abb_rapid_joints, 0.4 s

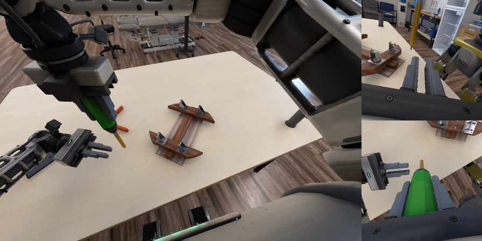R joints 108 -3 -88 86 -73 92 106, 352 100 301, 0 0 -100, -29 -96 0, 33. L joints 32 48 -49 78 -36 93 -104, 354 161 142, -41 -91 -4, -91 41 -1, 12. Torso joints 408. Base. Head -15 50. Camera 114 -20 516, 62 -17 -77, -26 -97 0
T_ROB_R: MoveAbsJ [107.7,-2.7,-87.9,86.5,-72.5,92.1,106.5], vmax, fine, tool0;
T_ROB_R: g_MoveTo 33.4;
T_ROB_L: MoveAbsJ [32.2,47.6,-48.8,77.9,-36.2,93.2,-104.3], vmax, fine, tool0;
T_ROB_L: g_MoveTo 12.0;
Set_torso [407.8];
Set_base [0.0,0.0,0.0];
Set_head [-15.0,50.1];

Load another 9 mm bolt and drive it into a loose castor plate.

T_ROB_R: MoveAbsJ [105.5,13.0,-89.2,94.9,-74.2,92.8,99.0], vmax, fine, tool0;
T_ROB_R: g_MoveTo 23.4;
T_ROB_L: MoveAbsJ [43.9,49.7,-51.4,66.1,-51.3,103.5,-112.0], vmax, fine, tool0;
T_ROB_L: g_MoveTo 9.0;
Set_torso [409.0];
